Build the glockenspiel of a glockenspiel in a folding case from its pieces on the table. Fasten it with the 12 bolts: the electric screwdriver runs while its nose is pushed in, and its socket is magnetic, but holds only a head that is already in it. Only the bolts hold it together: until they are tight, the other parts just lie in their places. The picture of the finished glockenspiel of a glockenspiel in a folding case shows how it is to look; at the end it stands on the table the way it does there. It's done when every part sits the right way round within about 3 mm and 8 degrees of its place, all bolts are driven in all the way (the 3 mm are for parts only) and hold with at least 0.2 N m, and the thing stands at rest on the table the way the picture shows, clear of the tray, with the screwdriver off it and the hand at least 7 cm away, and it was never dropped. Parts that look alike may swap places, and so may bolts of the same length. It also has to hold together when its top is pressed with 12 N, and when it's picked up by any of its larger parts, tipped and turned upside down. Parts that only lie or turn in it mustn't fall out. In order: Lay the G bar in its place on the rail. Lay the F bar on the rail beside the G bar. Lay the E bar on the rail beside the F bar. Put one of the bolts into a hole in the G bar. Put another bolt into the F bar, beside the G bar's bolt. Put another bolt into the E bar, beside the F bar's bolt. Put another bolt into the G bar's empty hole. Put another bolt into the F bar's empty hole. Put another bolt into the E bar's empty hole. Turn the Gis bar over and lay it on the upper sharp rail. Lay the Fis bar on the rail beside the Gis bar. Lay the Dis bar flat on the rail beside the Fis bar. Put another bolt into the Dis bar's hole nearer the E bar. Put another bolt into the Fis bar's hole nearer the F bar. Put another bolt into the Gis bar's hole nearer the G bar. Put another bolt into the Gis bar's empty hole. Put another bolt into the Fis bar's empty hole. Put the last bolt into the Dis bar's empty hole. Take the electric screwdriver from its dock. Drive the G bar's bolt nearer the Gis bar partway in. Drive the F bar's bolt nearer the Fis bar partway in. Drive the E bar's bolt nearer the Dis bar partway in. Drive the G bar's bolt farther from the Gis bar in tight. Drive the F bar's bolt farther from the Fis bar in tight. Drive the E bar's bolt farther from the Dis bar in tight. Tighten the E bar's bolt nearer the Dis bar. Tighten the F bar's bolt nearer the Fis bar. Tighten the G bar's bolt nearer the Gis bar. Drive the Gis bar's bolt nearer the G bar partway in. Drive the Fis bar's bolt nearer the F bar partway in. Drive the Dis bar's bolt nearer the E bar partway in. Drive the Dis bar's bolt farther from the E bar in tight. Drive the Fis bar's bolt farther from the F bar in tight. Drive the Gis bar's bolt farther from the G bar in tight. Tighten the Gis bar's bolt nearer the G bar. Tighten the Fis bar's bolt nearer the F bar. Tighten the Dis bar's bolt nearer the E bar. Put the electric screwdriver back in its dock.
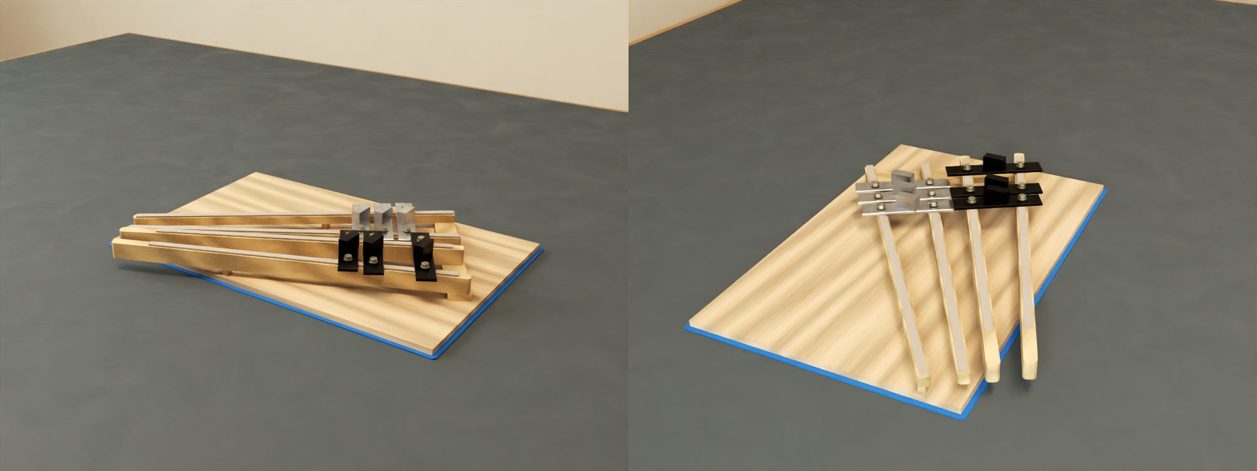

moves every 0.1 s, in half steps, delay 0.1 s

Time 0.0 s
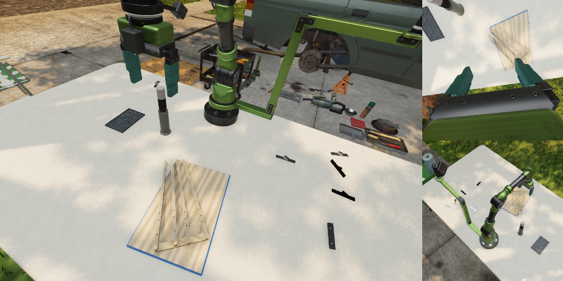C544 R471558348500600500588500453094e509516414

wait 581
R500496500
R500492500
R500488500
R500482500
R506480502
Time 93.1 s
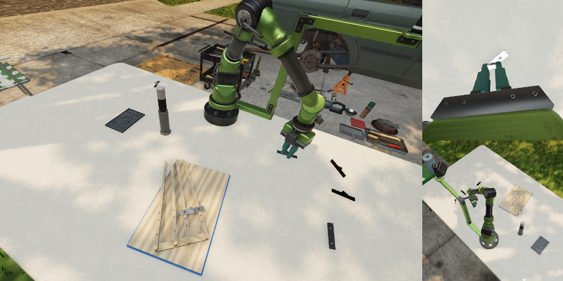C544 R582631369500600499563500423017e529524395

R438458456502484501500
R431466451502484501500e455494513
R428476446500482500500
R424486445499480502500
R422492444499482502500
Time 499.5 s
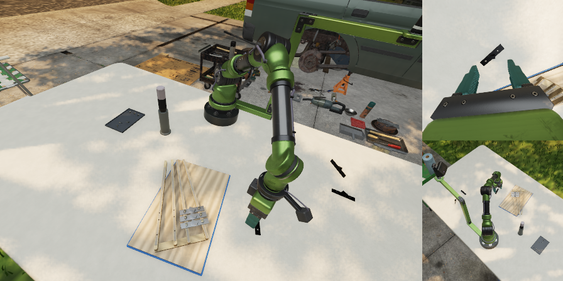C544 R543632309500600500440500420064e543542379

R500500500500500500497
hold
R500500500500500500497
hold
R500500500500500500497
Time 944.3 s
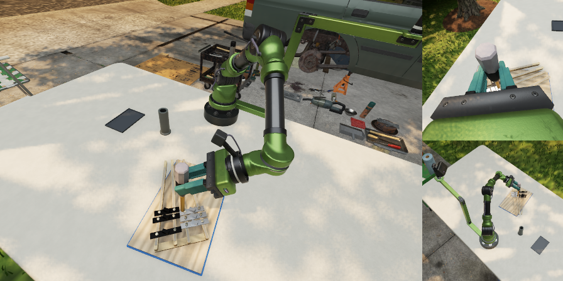C544 R487600311413549501500499600029e539539381

hold
hold
hold
hold
hold
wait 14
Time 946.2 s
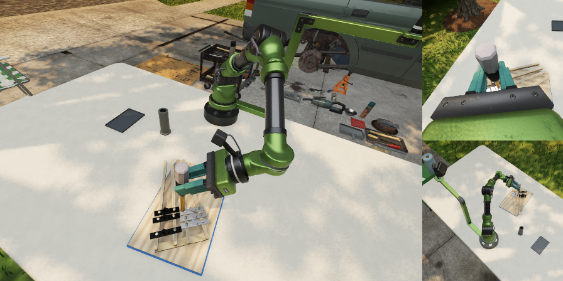C544 R487600311413549501500499600029e539539381

hold
hold
hold
hold
hold
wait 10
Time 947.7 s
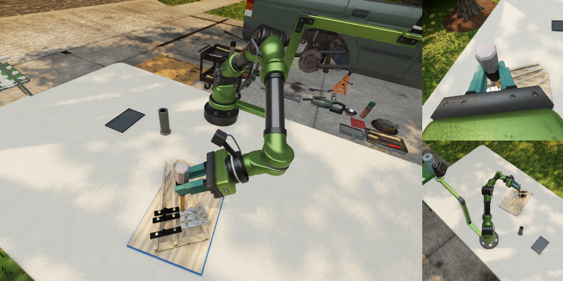C544 R487600311413549501500499600029e539539381

hold
hold
hold
hold
hold
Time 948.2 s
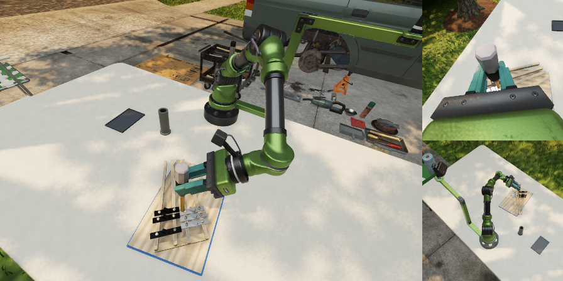C544 R487600311413549501500499600029e539539381

R503504500
R496494502
R495488503
R496484502
R500480500
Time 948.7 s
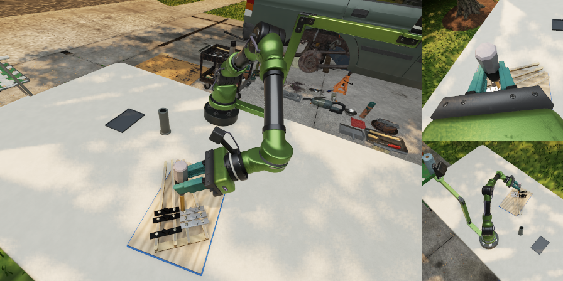C544 R487599312414551500500500600029e538537382

R500480500
R500480500
R500482500
R500488500
R500494500
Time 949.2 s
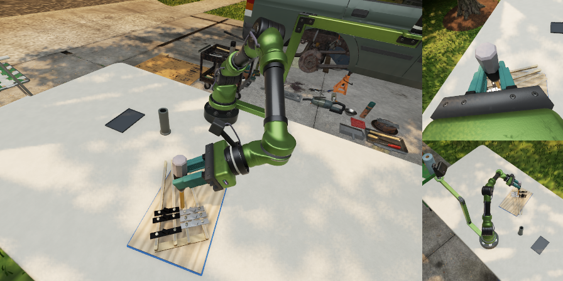C544 R487594312414551500500500600029e538535384

hold
hold
hold
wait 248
R507500495502500504500
R512504494502500507500
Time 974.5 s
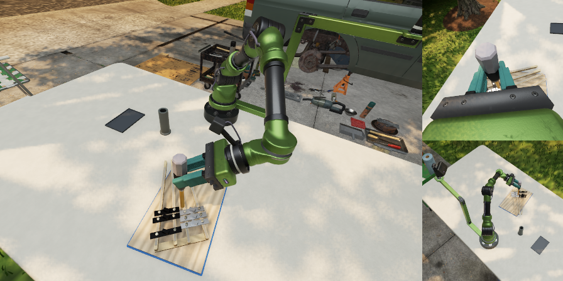C544 R487593312414551500500500600029e538535384

R519508495503500510500
R523510493503500512500
R519512492503500510500
R512512494502500507500
R507510498
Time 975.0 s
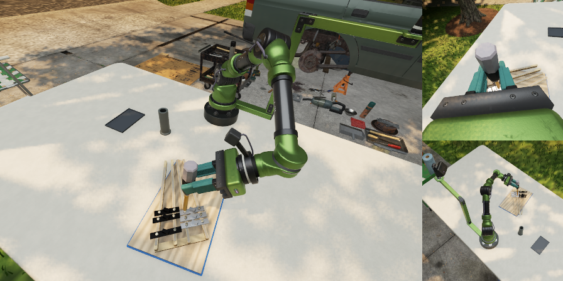C544 R491596310410543501500497600029e543540381

hold
R499502502
hold
hold
hold
Re512504501
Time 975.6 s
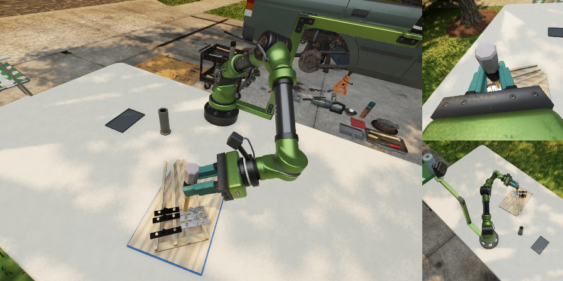C544 R492597310410543501500497600029e543542380

hold
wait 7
R501500498
R501502498
R501506498
R500506500
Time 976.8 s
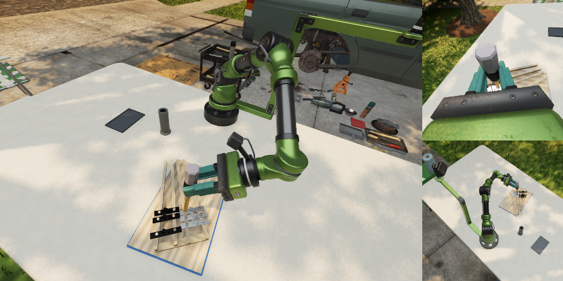C544 R492598310410543501500497600029e545542380

R500508500
R500508500
R502510501
R502512501
R500512500
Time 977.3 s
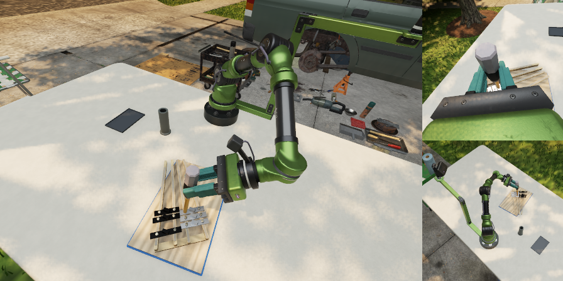C544 R492599309409542501500497600029e545543380

hold
hold
R503510502
hold
hold
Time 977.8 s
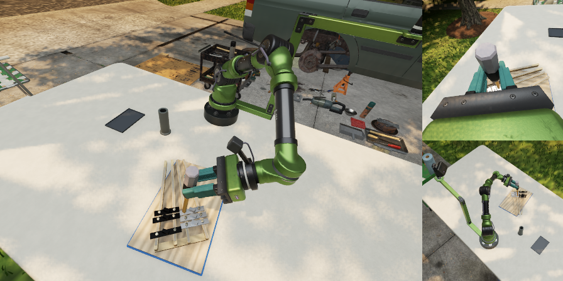C544 R492599310409541502500496600029e545544379

hold
hold
hold
hold
hold
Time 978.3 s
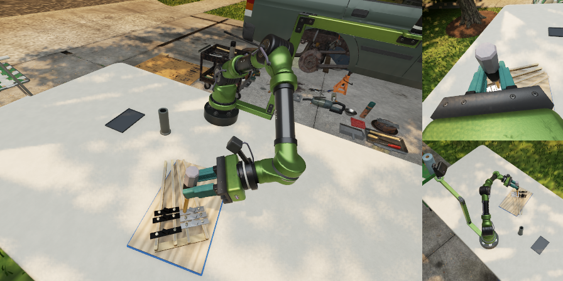C544 R492600310409542502500496600029e545543379

hold
hold
R500506500498500496500
R493506502496500492500
R486506505494500488500
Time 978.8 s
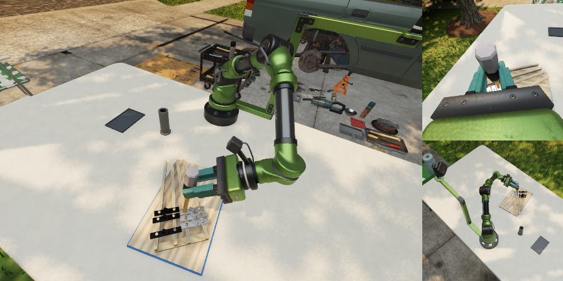C544 R492600310409542502500496600029e545543379

R485506503495500486500
R488506503496500489500
R489506504496500492500
hold
R497506500
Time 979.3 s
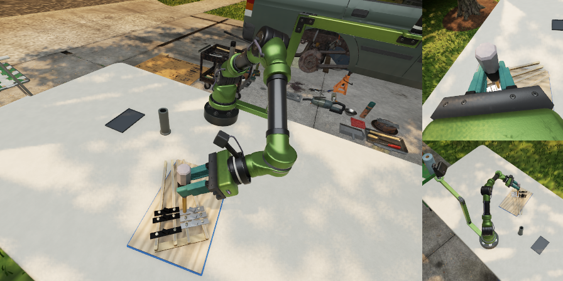C544 R488600311414550500500499600029e541539381

hold
R500506500
hold
hold
hold
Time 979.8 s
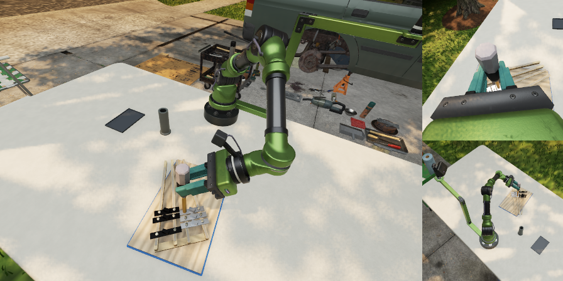C544 R488600311414551501500499600029e541539381

hold
hold
hold
hold
Re509502502
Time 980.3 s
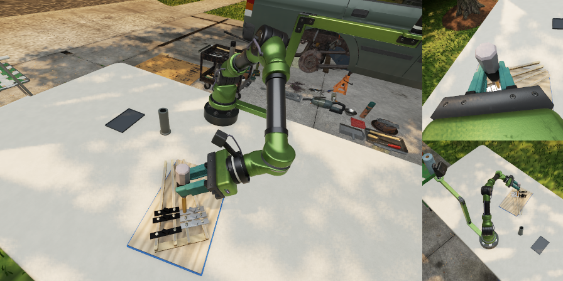C544 R488600311414551501500499600029e541539381

hold
hold
hold
hold
R500506500
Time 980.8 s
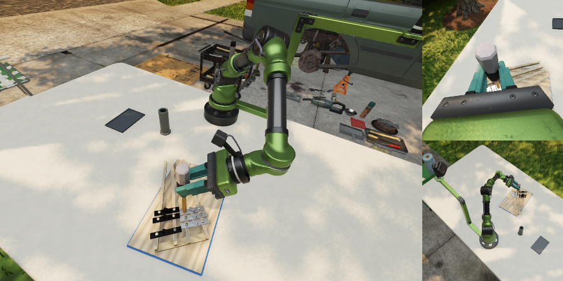C544 R488600311414551500500499600029e542539381

R500508500
hold
hold
hold
hold
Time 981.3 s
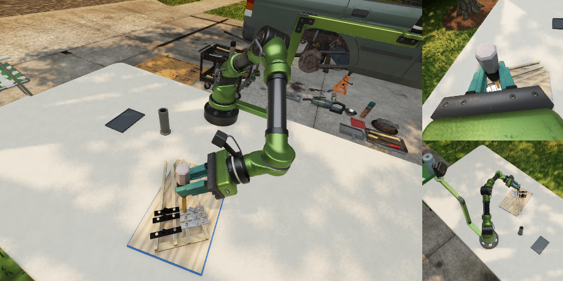C544 R488600311414551501500499600029e542539381

hold
hold
hold
hold
hold
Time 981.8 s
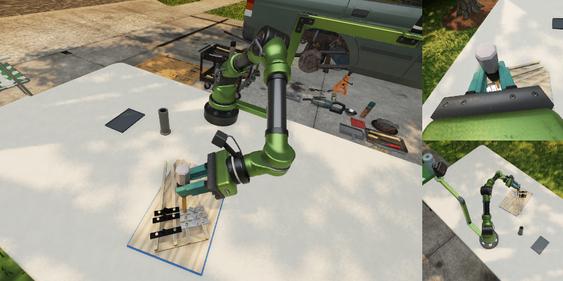C544 R488600311414551501500499600029e542539381

hold
hold
hold
hold
hold
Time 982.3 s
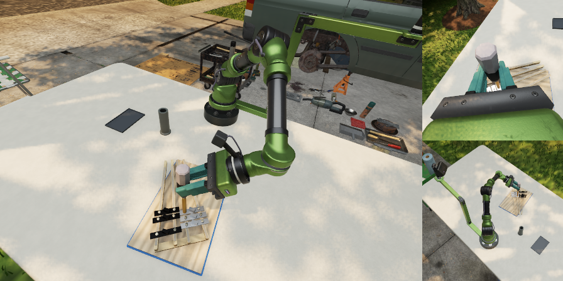C544 R488601311414551501500499600029e542539381

hold
hold
hold
hold
hold
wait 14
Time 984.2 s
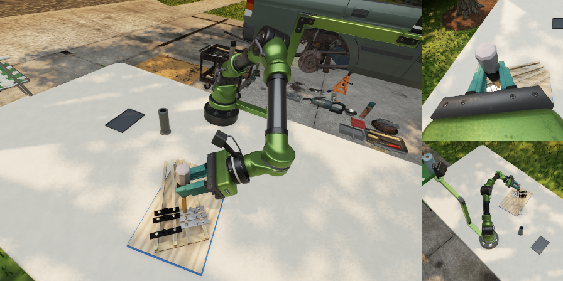C544 R488601311414551501500499600029e542539381

hold
hold
hold
hold
hold
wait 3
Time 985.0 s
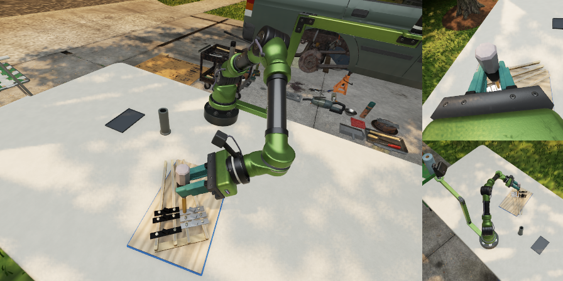C544 R488601311414551501500499600029e542539381

hold
hold
hold
hold
hold
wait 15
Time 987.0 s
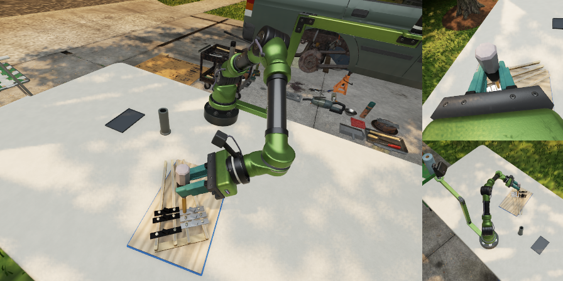C544 R488601311414551501500499600029e542539381

hold
hold
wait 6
R500502500
R500498500
R500488500
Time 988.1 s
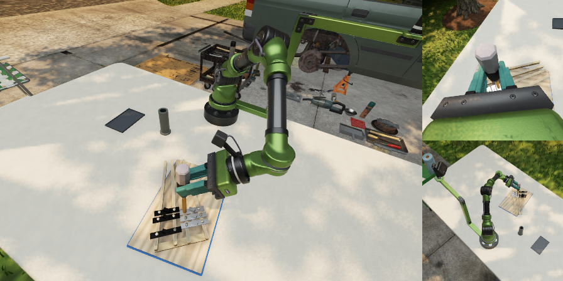C544 R488600311414551501500499600029e542539381

R500478500
R503470500496500502500
R508474496495500503500
R509484495492500504500
R511494493491500505500
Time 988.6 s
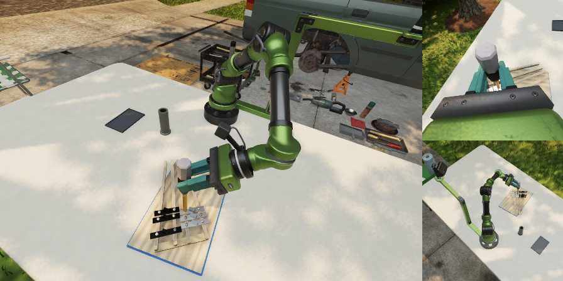C544 R489595310413550499500503600029e542538383

R511506493493500505500
R508512499495500503500
R503512500
R500508500
R500504500
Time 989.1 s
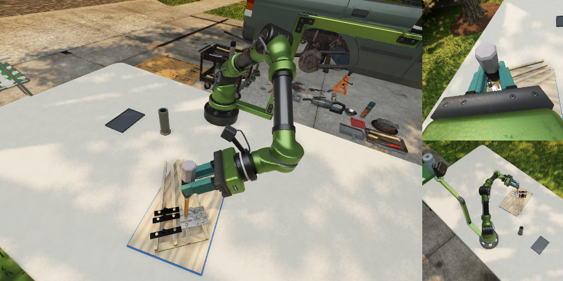C544 R491597309412547496500508600029e544538383

hold
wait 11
R500500500
R500502500
R499506502
R500506500
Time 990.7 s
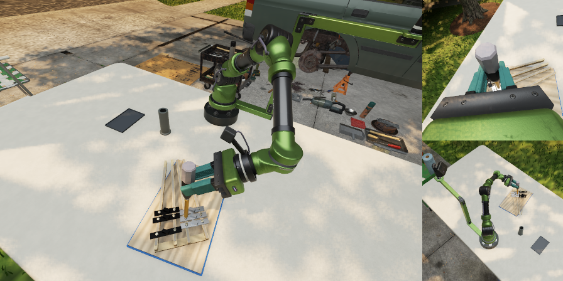C544 R491598310412547496500508600029e544539383

R500506500
R500508500
R500508500
R500508500
R502510501
